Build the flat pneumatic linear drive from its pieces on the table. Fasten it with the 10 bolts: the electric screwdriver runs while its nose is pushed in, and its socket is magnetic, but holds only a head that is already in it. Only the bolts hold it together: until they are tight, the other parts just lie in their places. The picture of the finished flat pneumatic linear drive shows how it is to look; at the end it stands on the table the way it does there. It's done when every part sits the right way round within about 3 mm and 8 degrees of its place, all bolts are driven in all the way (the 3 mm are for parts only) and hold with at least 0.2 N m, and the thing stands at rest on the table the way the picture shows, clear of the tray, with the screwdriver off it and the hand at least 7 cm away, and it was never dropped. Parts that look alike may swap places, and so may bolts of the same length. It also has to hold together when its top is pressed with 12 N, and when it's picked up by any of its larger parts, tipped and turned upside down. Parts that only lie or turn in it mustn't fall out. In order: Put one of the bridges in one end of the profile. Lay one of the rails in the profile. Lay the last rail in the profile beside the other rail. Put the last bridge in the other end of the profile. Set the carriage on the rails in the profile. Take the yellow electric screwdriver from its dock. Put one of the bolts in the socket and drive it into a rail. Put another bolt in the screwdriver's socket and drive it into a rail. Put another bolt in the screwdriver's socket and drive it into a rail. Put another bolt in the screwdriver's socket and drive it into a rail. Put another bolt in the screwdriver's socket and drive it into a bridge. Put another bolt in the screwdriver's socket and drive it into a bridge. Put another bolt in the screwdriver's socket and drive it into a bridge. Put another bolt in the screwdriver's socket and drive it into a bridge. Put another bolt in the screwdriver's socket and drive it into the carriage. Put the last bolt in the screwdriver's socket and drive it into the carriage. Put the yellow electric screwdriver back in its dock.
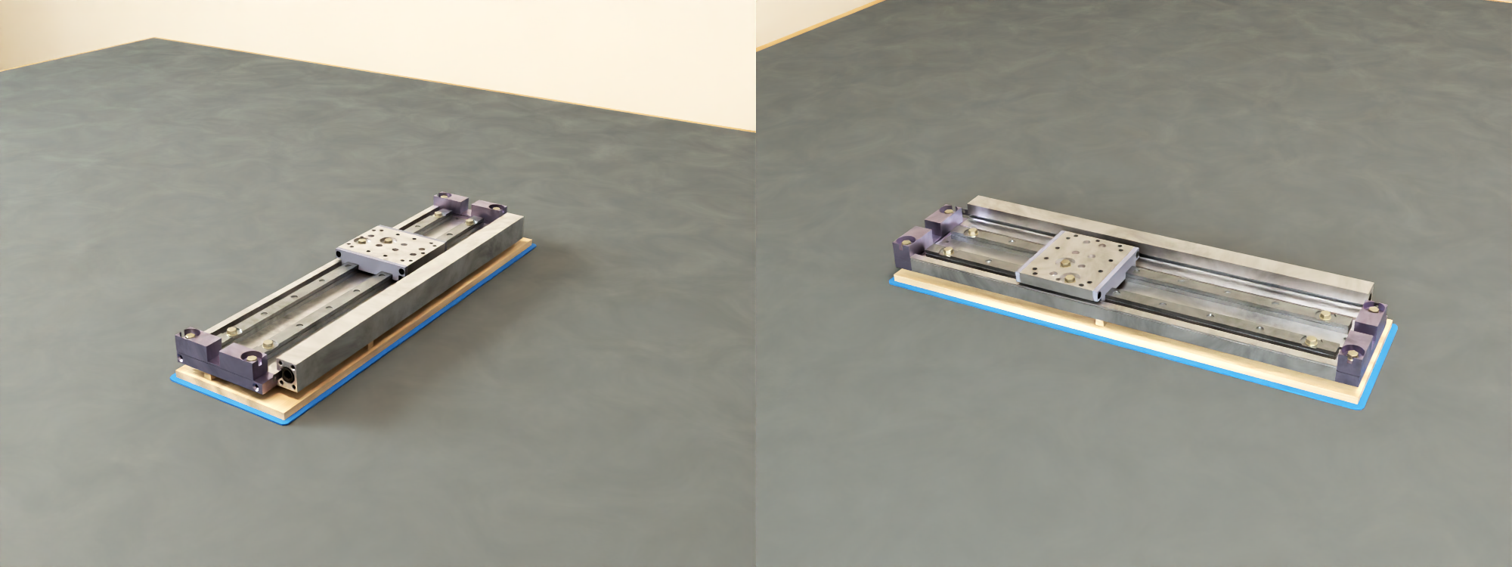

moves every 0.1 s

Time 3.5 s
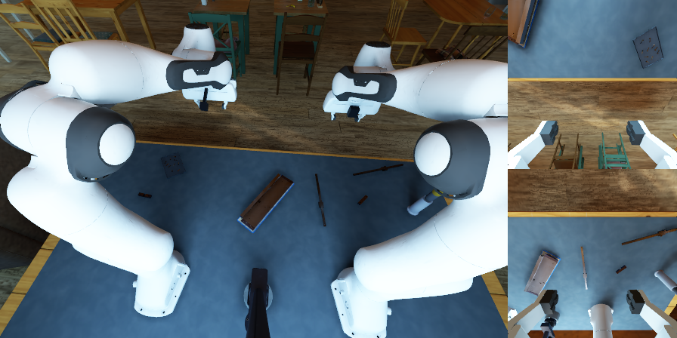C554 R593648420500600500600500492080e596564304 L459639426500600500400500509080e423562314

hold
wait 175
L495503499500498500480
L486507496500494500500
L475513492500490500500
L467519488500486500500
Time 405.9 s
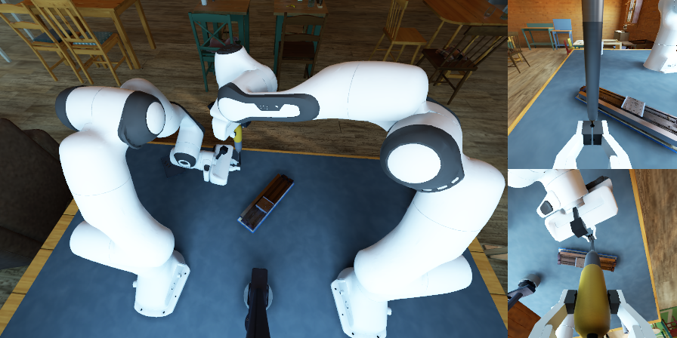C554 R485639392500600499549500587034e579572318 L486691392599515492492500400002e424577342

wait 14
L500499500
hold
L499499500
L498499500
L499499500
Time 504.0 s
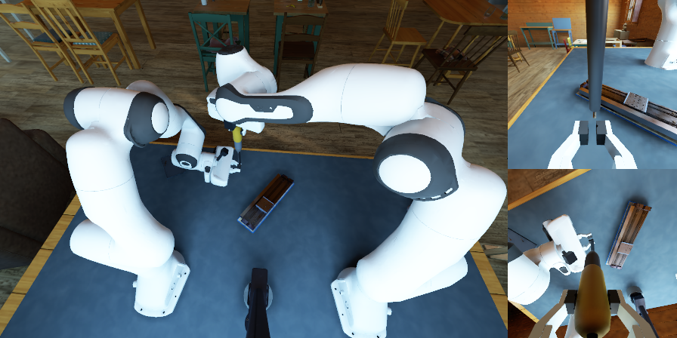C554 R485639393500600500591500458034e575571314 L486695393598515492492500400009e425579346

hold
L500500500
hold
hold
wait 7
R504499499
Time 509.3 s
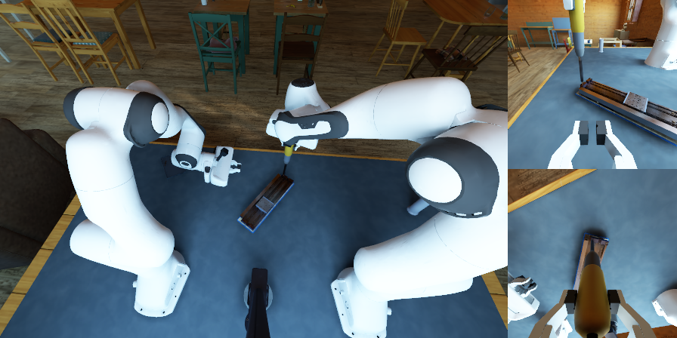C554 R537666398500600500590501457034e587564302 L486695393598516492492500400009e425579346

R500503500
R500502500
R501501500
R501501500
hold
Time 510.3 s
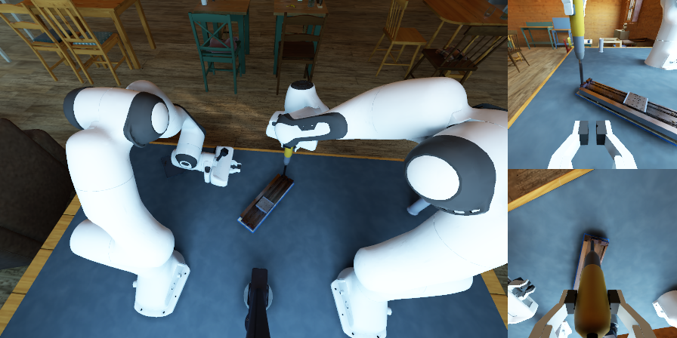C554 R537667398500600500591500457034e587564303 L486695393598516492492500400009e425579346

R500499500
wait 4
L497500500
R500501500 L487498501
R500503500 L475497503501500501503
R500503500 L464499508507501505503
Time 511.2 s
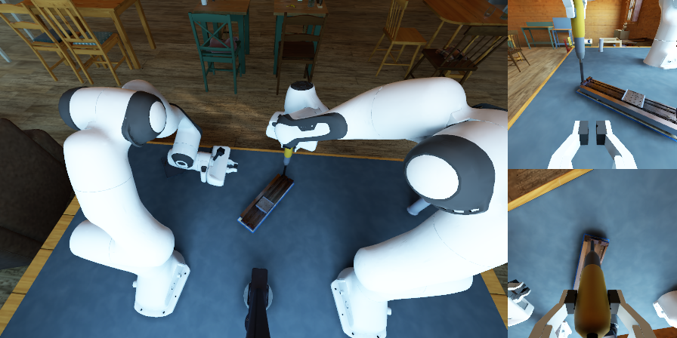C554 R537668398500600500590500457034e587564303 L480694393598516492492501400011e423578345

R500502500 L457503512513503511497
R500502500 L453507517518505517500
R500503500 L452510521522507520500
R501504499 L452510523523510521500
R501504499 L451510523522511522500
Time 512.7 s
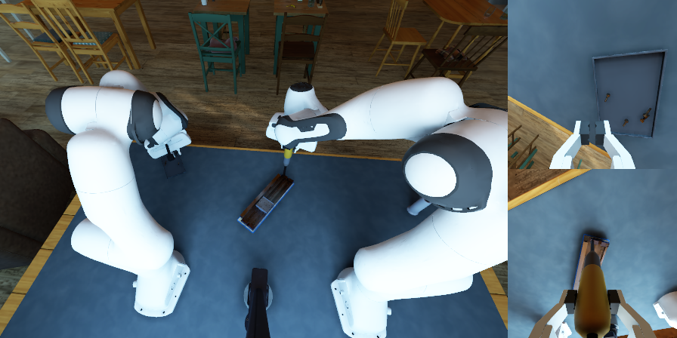C554 R537669398500600500591500458034e587564304 L402710424521598498406519470006e421579346

R501504499 L463517520504517519500
R500505499 L476522513502512513500
L488522507502507507500
L495518502
L500510500501500501500
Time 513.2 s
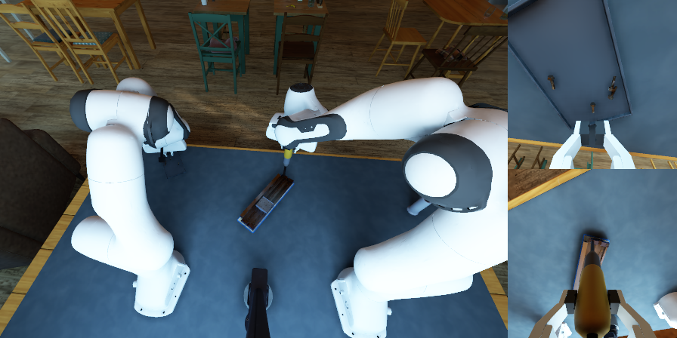C554 R537670398500600500591500458034e587564304 L390720429501600500401501490006e422587354

hold
hold
R500504500 L500501500
R501504500
hold
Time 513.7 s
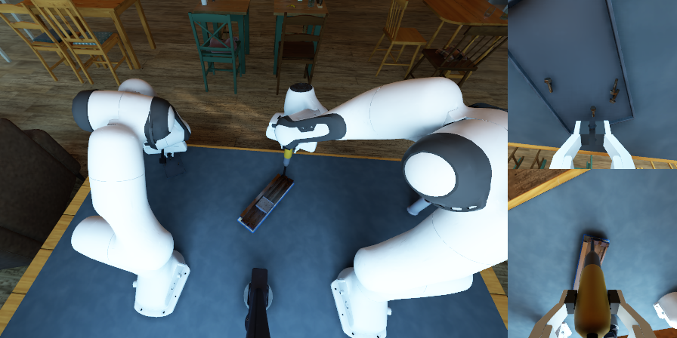C554 R537670398500600500591500458034e587564305 L390721430500600500401500489006e422588355

hold
R501504500
hold
R500504500
hold
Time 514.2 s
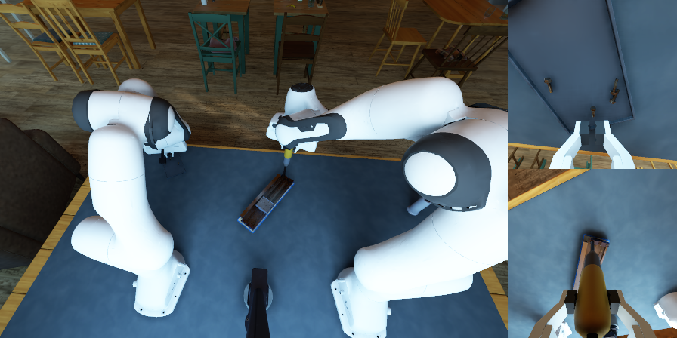C554 R537670398499600500591500457034e587565305 L390720430500600500401500489006e422588355

R500504499
hold
R500505499
hold
hold
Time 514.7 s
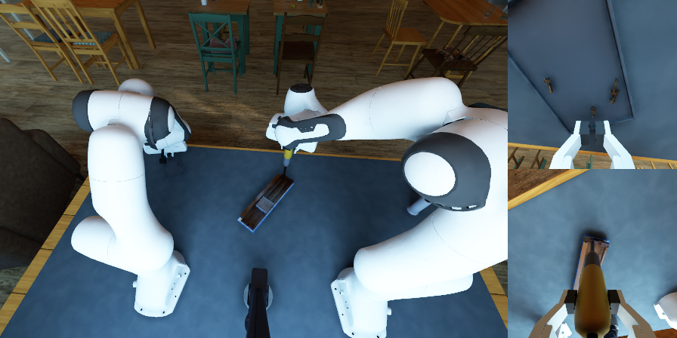C554 R537670398500600500591500457034e587565305 L390720430500600500401500489006e422588355

hold
hold
R501504499
hold
hold
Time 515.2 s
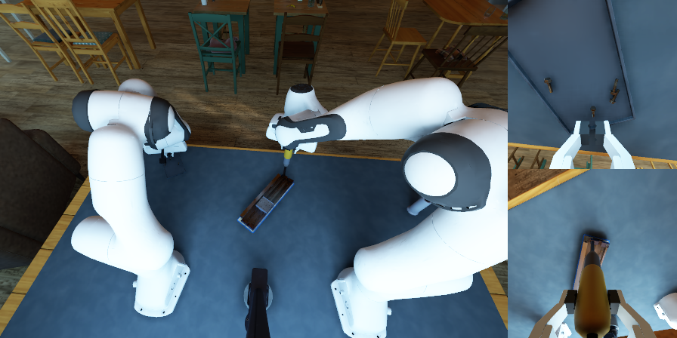C554 R537670398500600500591500458034e587565305 L390720430500600500401500489006e422588355

R500505499
hold
R500504499
hold
hold
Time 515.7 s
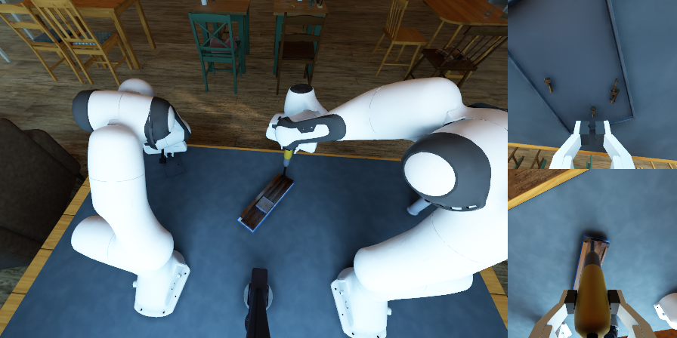C554 R537670398500600500591500458034e587565305 L390720430500600500401500489006e422588355

hold
hold
hold
hold
hold
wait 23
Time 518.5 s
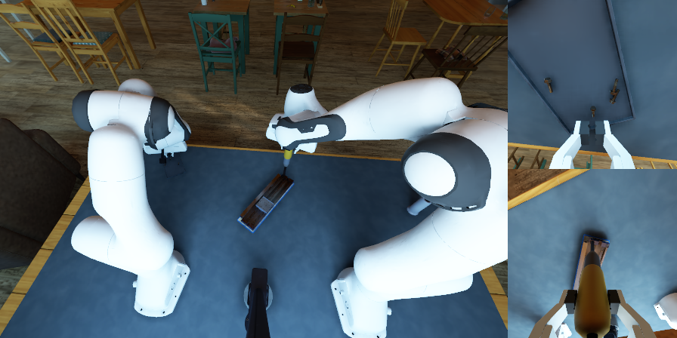C554 R537670398500600500591500458034e587565305 L390720430500600500401500489006e422588355

hold
hold
hold
hold
hold
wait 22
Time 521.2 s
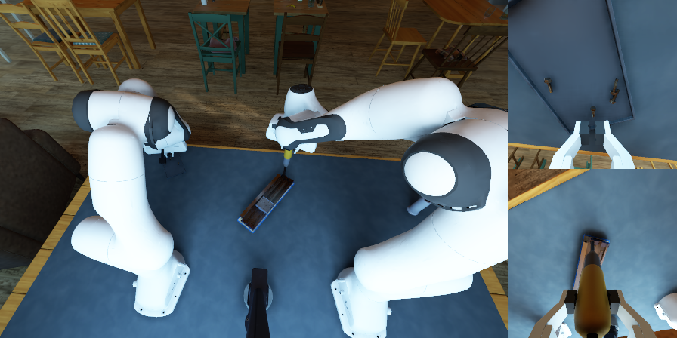C554 R537670398500600500591500457034e587565305 L390720430500600500401500489006e422588355

hold
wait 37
R500502499 L500501500
R500499499 L500504500500498500500
R500494499 L499507499500497500500
R500489499 L499506499
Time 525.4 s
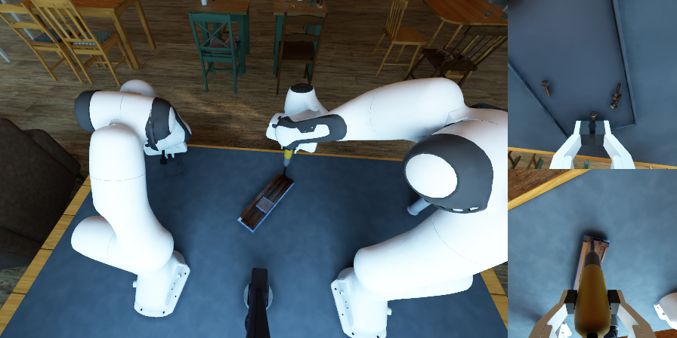C554 R537669398500600501591501457034e587564304 L390723429500600500401500487006e422589355

R499479500 L499502501
R497471500 L499501502
R489468498 L499502501
R473470495 L499503500
R460474494 L500502500
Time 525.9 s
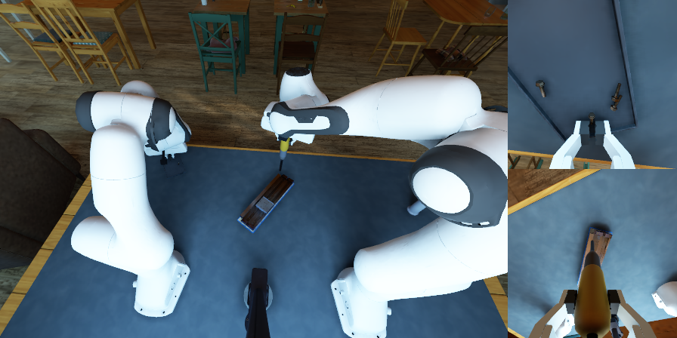C554 R529655396500600500590500457034e586563298 L389724430500600500401500487006e422590356

R454475494 L500502500
R452475495500499500500 L500501500500500500494
R451477494 L500501500
R451479493
R453480494
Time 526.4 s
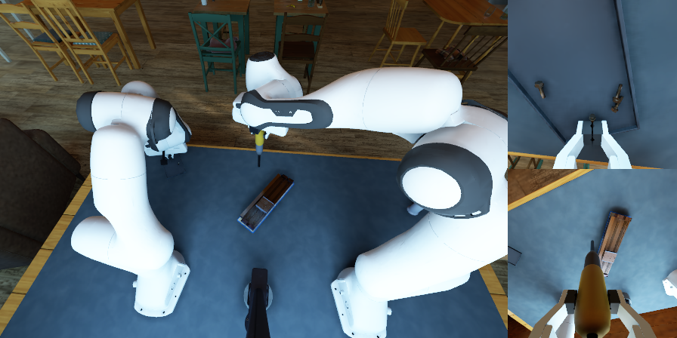C554 R504643393500600500591500458034e582565304 L390724430500600500401500487001e422590356

R456483496
R462490498 L500500500
R469496499
R477500500e494509516
R483500501
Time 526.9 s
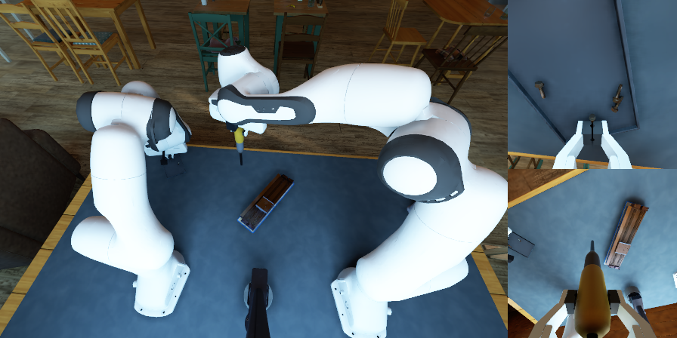C554 R487639392500600500591500458034e576570313 L390724430500600500401500487002e422590356

hold
R498499500
hold
hold
hold
L500498500
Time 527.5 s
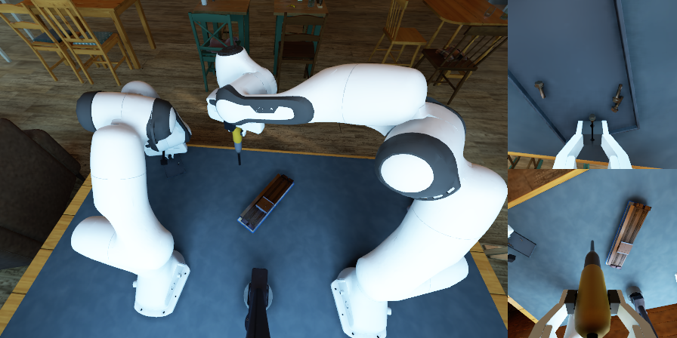C554 R485639392500600500591500458034e576571314 L390724430500600500401500487002e422590356

L501489499
L505478498500499499500
L513472496499496496500
L523473492498491491500
L533480487496485484500
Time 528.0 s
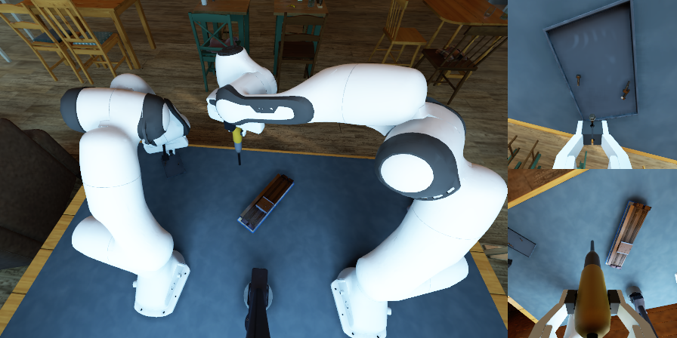C554 R485639392500600500591500458034e576571314 L397712427510600500403509477002e422582349

L541486482494480479500
L545491480492479477500
L547491480491480477500
L548490479489480476500
L548489477487481477500
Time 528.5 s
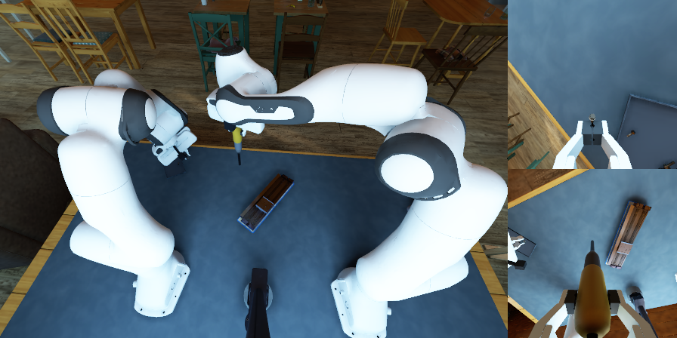C554 R485639392500600500591500458034e576571314 L421707417550587497430538439002e419576342

L549489477485482477500e501496494
L550490478483483477500
L551489477482484477500
L552488477481486477500
L550489477480487477500
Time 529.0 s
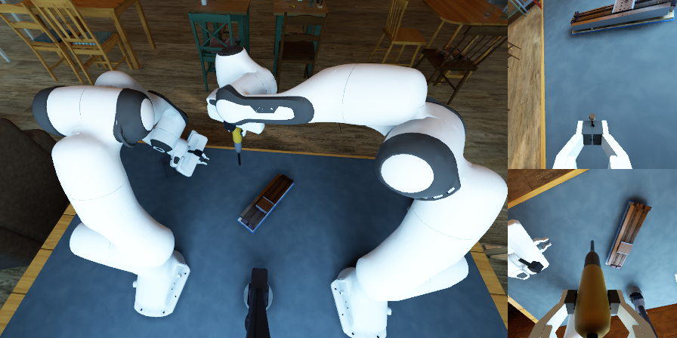C554 R485639392500600500591500458034e576571314 L449701405581558493468534412002e419574339

L547492478479489477500
L546492477478490478500
L546491478478492478500
L542492482480494480500
L538495486484496484500
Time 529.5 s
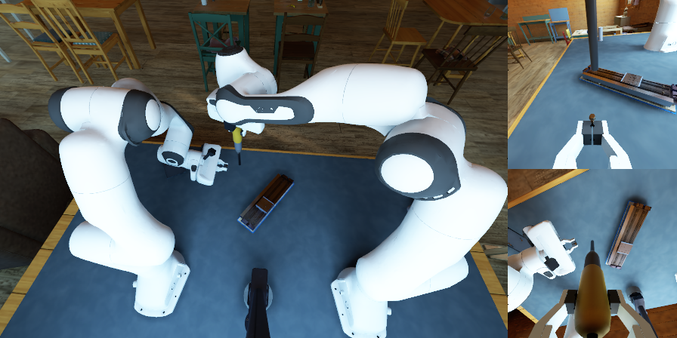C554 R485639392500600500591500458034e576571314 L473696394597521492491505401002e420578344

L534497491491498491500
L530498495
L524500498499500499500
L517501498
L509501499
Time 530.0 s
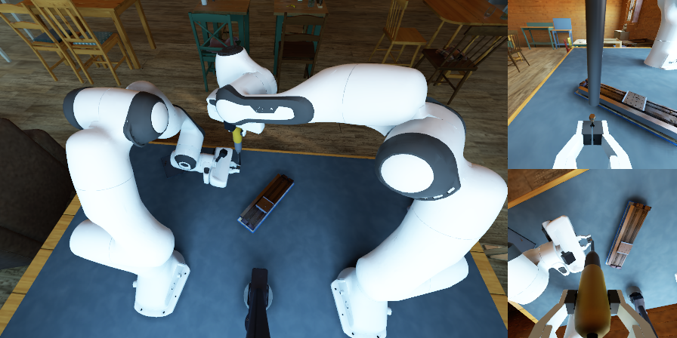C554 R485639392500600500591500458034e576571314 L485696392599515492492500400002e424580346

hold
hold
hold
L500500500
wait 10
L500497499
L500494498
L500493498
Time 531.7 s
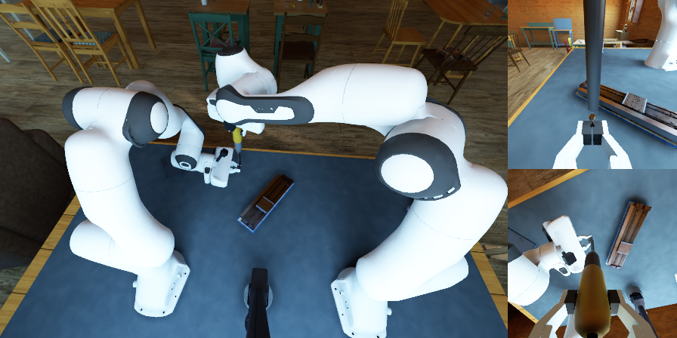C554 R485639392500600500591500458034e576571314 L486695392599515492492500400002e424579345

L500494499
L500494500
L500495500
L500497500
hold
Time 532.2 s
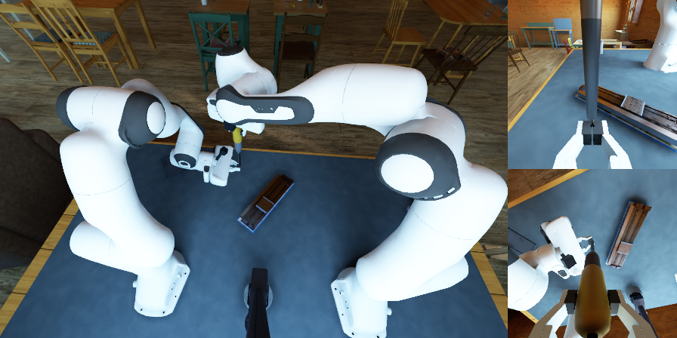C554 R485639392500600500591500458034e576571314 L486692391599515492492500400002e424577343

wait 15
L500499501
hold
hold
L500500499
hold
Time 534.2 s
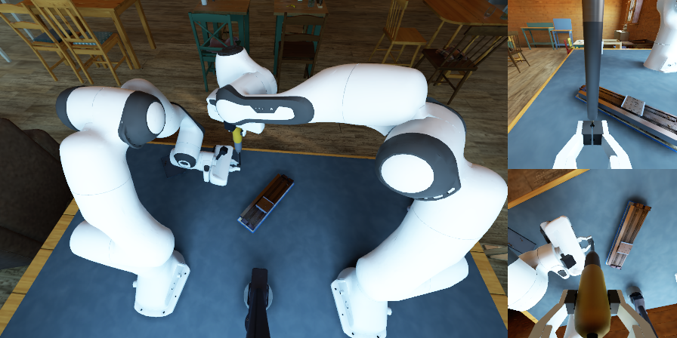C554 R485639392500600500591500458034e576571314 L486692392599515492492500400002e424577343

L500499499
hold
L501500500
L500500501
hold
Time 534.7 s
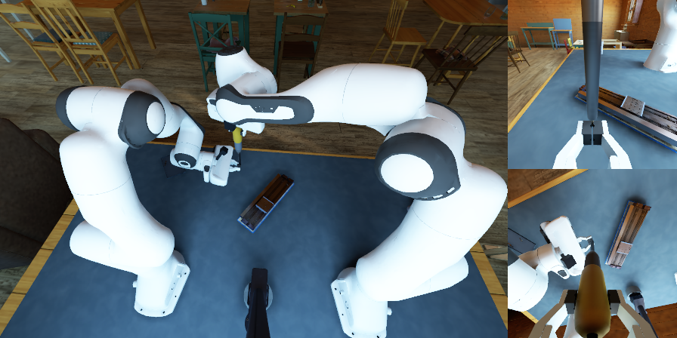C554 R485639392500600500591500458034e576571314 L486692391599515492492500400002e424577343

R500499500500494500500
R500500500500486500500
R500500501500482500500
R500500501500481500500
R501499502500481500500
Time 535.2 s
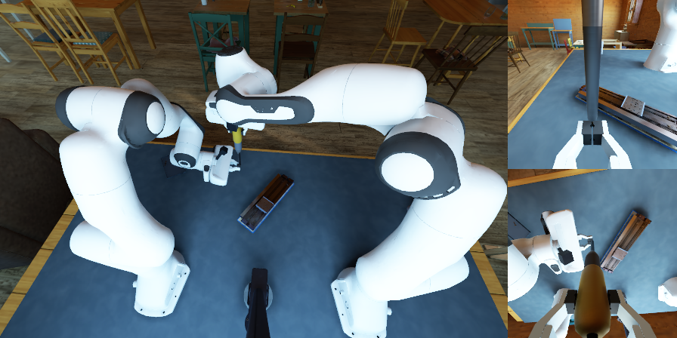C554 R485640392500600500598500482034e576571315 L486692392599515492492500400002e424577343

R500498501500482500500
R500498500500482500500 L499500500
R500499500501481500500
R501499501500482500500
R501499501500482499500
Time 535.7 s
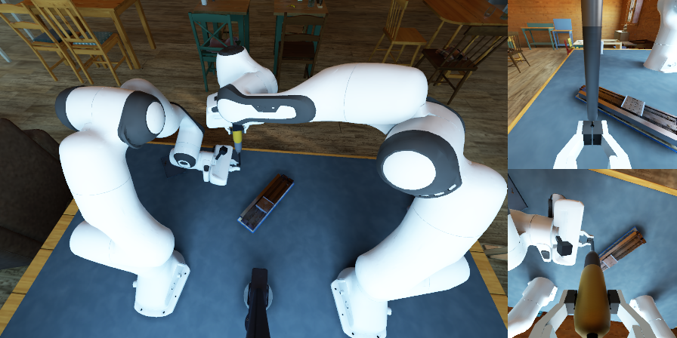C554 R485639393499600499598501517034e577571316 L486691392599515492492500400001e424577343

R500498500501481499500
R500498500501481499500
R500498501500482500500
R500498501500482500500
R500498500501482499500
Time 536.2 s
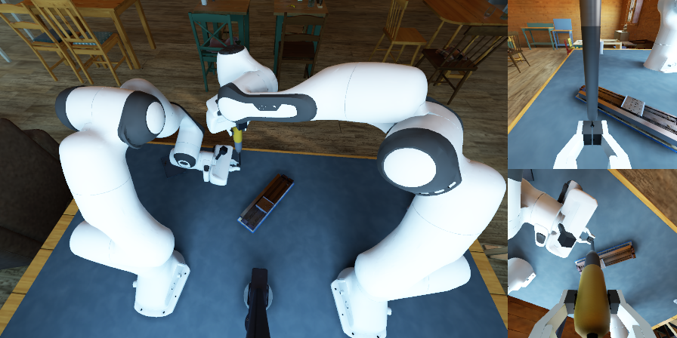C554 R485639393499600499586502551034e577572317 L486691392599515492492500400001e424577343

R500498500501482499500
hold
R501498501501501500500
R500498500501504499500
hold
